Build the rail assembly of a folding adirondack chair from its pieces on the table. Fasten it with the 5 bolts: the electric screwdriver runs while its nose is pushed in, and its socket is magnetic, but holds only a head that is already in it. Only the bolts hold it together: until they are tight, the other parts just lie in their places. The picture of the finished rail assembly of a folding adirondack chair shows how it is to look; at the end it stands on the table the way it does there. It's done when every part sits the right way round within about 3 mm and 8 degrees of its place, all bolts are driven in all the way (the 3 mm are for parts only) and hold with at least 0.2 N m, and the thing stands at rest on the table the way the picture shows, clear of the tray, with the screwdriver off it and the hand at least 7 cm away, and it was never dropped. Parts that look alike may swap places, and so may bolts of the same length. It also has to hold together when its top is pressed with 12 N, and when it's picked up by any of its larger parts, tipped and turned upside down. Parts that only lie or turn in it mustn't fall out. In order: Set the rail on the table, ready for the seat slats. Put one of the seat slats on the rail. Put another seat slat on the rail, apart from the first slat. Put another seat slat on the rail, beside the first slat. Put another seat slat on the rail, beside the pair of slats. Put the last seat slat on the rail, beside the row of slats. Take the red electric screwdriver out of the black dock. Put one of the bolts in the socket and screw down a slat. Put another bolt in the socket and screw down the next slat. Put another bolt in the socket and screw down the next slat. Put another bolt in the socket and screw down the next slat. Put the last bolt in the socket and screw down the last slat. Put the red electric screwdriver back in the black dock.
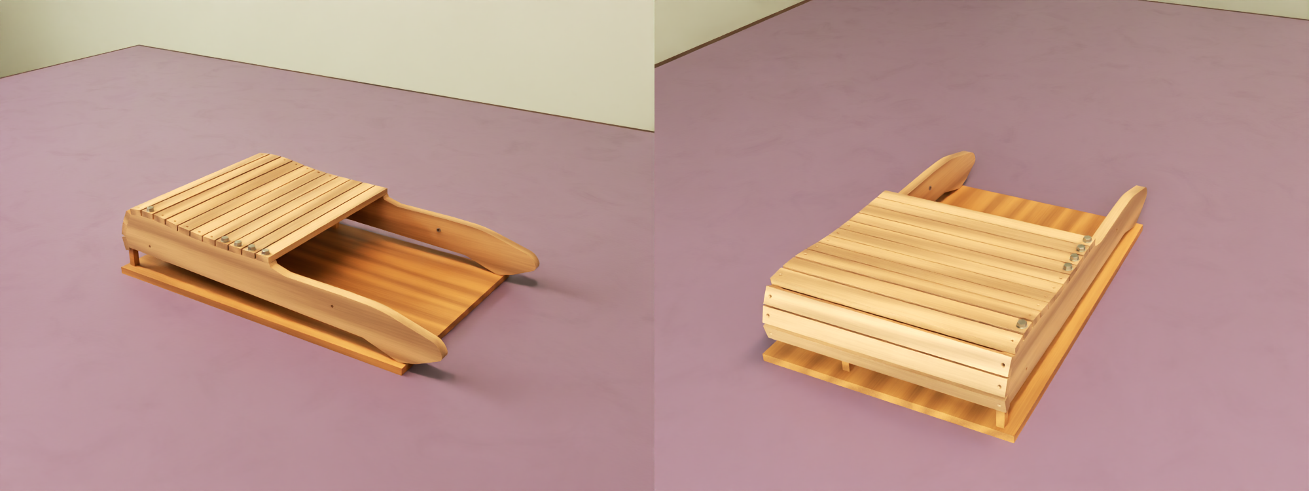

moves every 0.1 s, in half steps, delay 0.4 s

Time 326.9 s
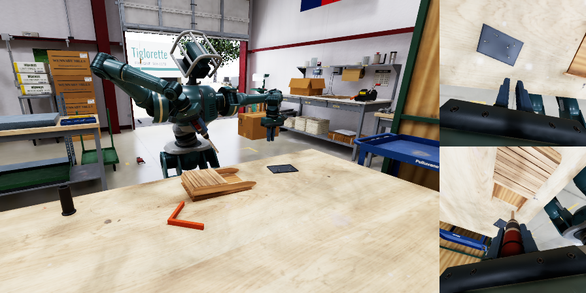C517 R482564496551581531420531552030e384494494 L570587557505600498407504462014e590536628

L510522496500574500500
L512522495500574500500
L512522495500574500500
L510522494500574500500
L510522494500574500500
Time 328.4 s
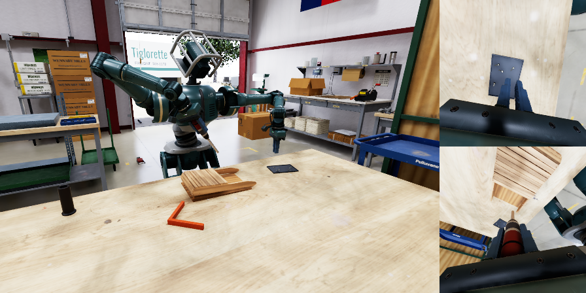C517 R482564496551581531420531552030e384494494 L581603551497600495488504599011e591538625

Re501500504 L502544499
L500536500500502500500e504500486
Re498504504 L498526501
L500512500e502494493
Re498508501 L501508502
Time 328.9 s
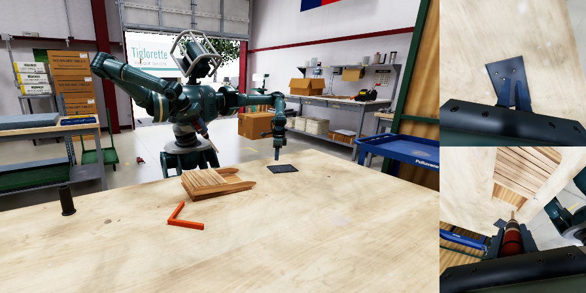C517 R482564496551581530420531552030e385494494 L582614550495600496525505597011e592539622

Le500494497
Re498506501
hold
hold
hold
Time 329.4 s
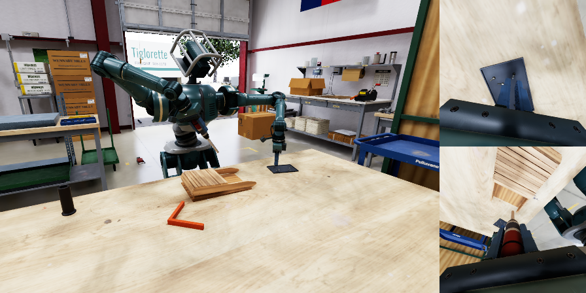C517 R482564496551581530420531552030e385493495 L582620550495600496526505596011e592540620

hold
hold
hold
hold
hold
hold
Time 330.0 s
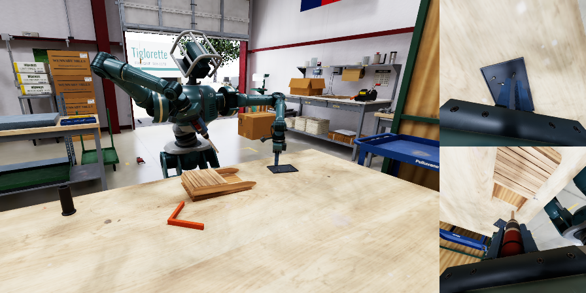C517 R482564496551581531420531552030e385494495 L583620550495600496526505596011e592540620

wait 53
L500502500500500500503
L500504500
L500506500500498500497
L498510501
L498512501500498500500e502494493
Re500502500 L498512501
L500512500
L500512500
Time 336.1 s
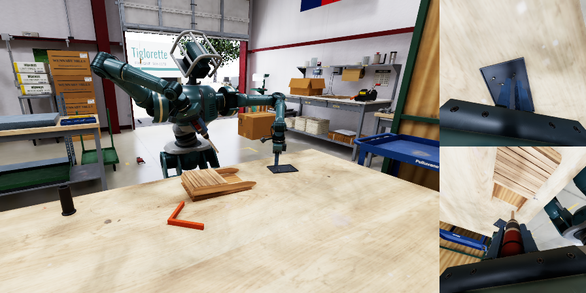C517 R482564496551581531420531552030e385494495 L583621550495600496525505597010e592540620

L502510499
L500510500
L500510500
L500508500
L500506500
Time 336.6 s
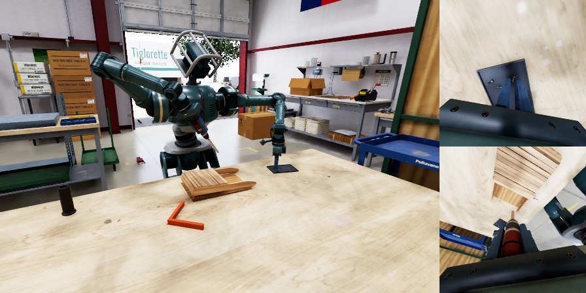C517 R482564496551581531420531552030e385494495 L582624550495600496525505597010e593541619

L500500500
hold
hold
hold
hold
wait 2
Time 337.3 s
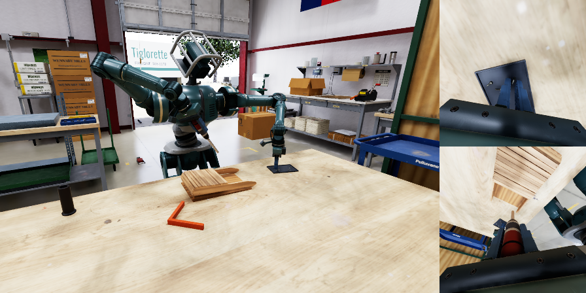C517 R482564496551581531420531552030e385494495 L582626550495600496525505597010e593541618

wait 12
L500500500500500500490
hold
hold
hold
hold
hold
hold
hold
hold
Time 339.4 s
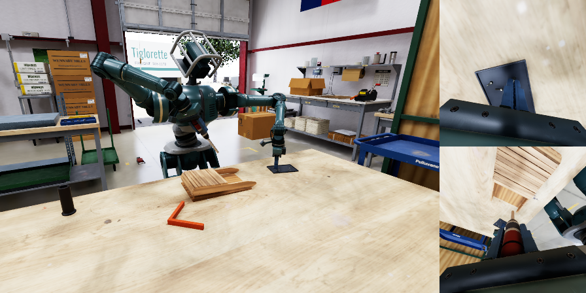C517 R482564496551581531420531552030e385494495 L582626550495600496525505597002e593541618

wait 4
L500498500
L500492500
L500482500
L498468501
L497456500
L495444497498498501500
L486438493498496504500
L474438488498492507500
L458444479496488511500
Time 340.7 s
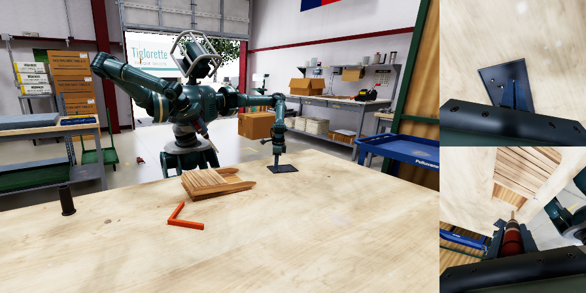C517 R482564496551581531420531552030e385494495 L582622550495600496525505597002e592541620

L440454467493482517500
L426464458493478522500
L414474453491474526500e507486465
L406482449491474529500
L404490448491474529500
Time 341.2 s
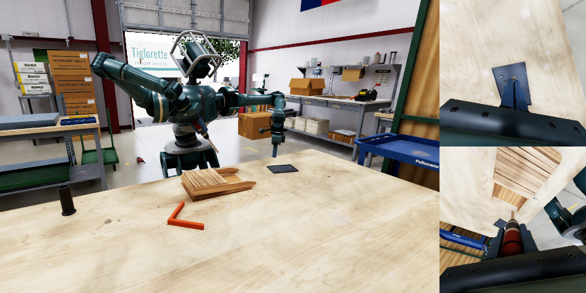C517 R482564496551581531420531552030e385494495 L577607547491599494519508598002e592539622

L404494448492472531500
L403494446493472532500
L402494448495474534500e501498443
L402492448498474534500
L404486448498474534500
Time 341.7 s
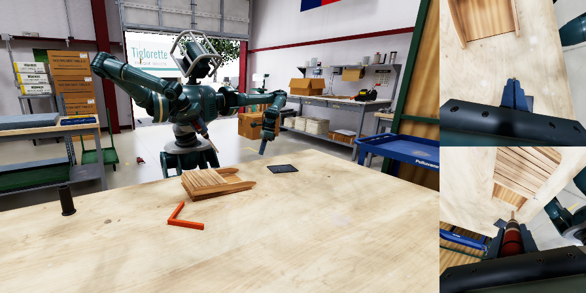C517 R482564496551581530420531552030e385494495 L556601536472594483494516598002e594536612

L404484448498476534500
L409484450499478533500
L417486453501482528500
L428488459500484524500
L443492468499488517500e488502452
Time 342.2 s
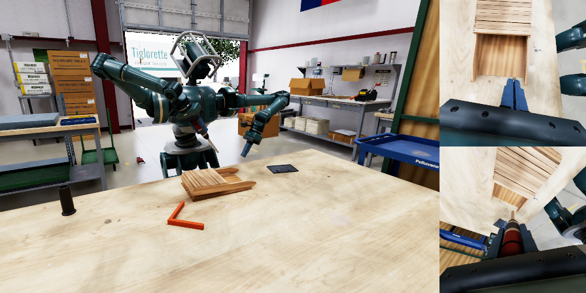C517 R482564496551581531420531552030e384494495 L531599523452582471466513593002e594537597

L459494474499492511500
L476498484
L486500493
L493500498498500501500
hold
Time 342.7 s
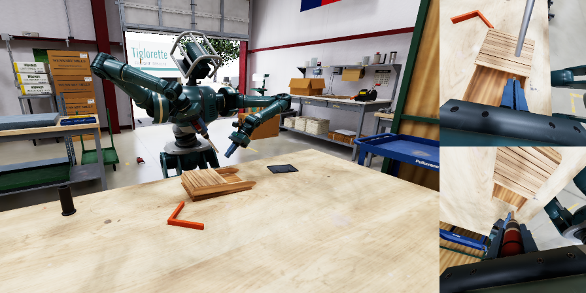C517 R482564496551581530420531552030e384494495 L510597512439570462450503586002e591539582

hold
hold
hold
hold
hold
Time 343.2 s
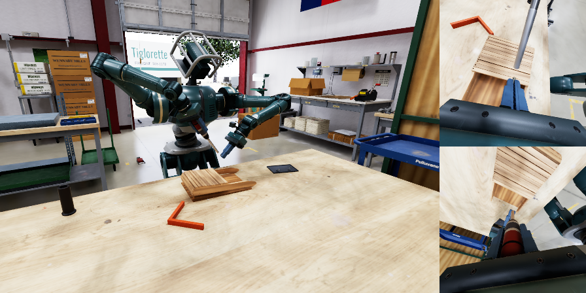C517 R482564496551581531420531552030e384494495 L506596510438568461448502586002e590539578

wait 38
R505506503
R514514509
R515518511
R509510508
hold
hold
L501500502
hold
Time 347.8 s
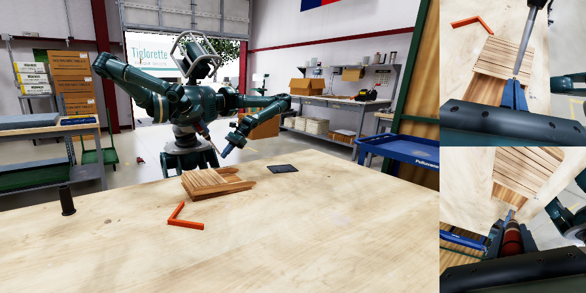C517 R483566497551581531420530552030e387494494 L507596510438568461448502586002e590539578

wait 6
R501502502
R503504503
R503504503
R501502502
hold
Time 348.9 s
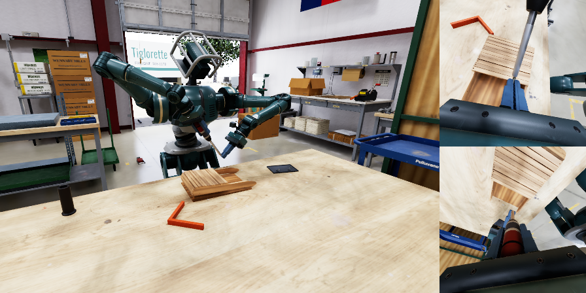C517 R484567498551581531420531552030e388494494 L507596510438568461449502586002e590539578

hold
R500500500
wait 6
L500498500
hold
R500500500497496500500
R503504500495492497500
R503504500486478493500
R501502502473458487500
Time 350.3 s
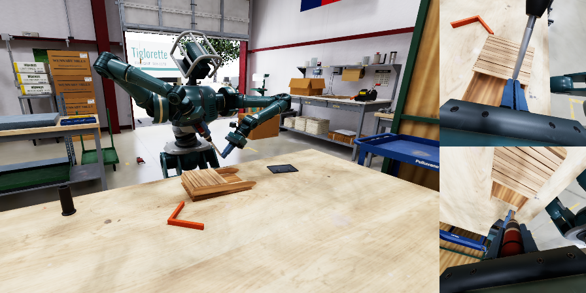C517 R485568498551580531420531552030e388494493 L507596510438568461449502586002e590539578

R500502500463442482500
R500502500459434477500
R500504500456430477500
R501502502455428478500
R500502500456428477500
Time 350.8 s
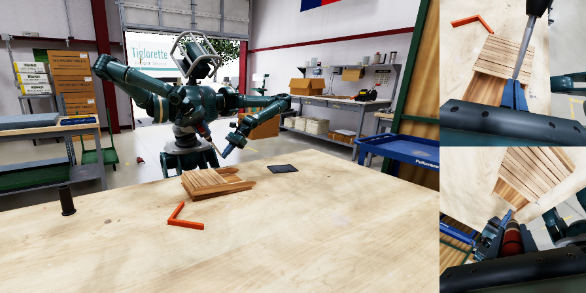C517 R485568498550581531414542529030e388496492 L507597510438568461448502586002e590539578

R500502500456430477500
R500502500471456485500
R500500500496494498500
R500500500508514506500
R500500500507512505500
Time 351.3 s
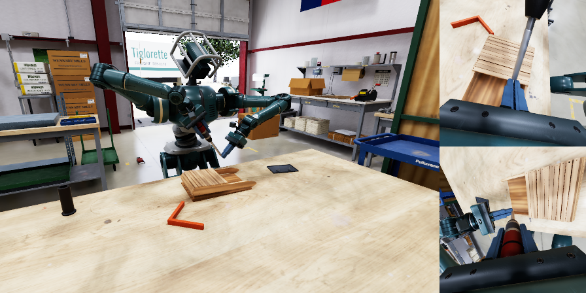C517 R486568497548583530430556456030e385504487 L507596510438568461448502586001e590539578

hold
hold
hold
hold
hold
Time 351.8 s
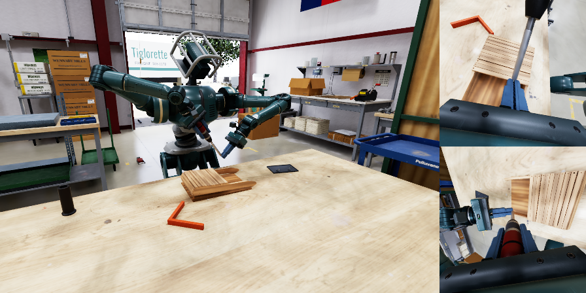C517 R486568497548583530434556450030e385506487 L507596510438568461449502586002e590539578

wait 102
L499500498500500500514
L499500498500500500510
L500500500
hold
hold
hold
hold
hold
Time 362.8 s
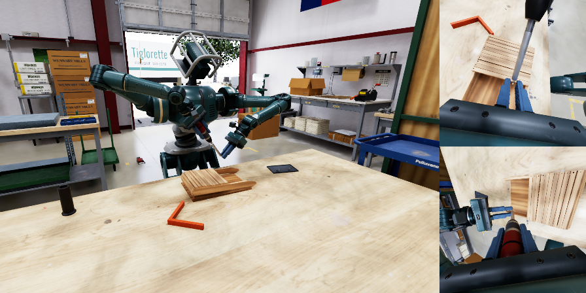C517 R486568497547583529434556450030e385505487 L507596510438568461449502586012e590539578

hold
R499494498 L504496502
R495490497 L507490505
R489482494 L515482508
R485474492 L520476511
R484470490 L525472513
R483470493 L523472514
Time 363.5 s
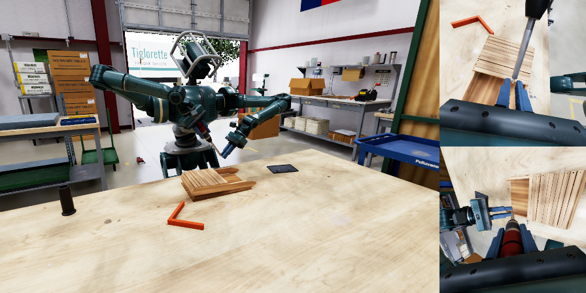C517 R486567497547583529434556450030e385505487 L507596510438568461448502586012e590539578

R486476493 L518478511
R490484495 L511486506
R496492498 L507494502
hold
R500498500
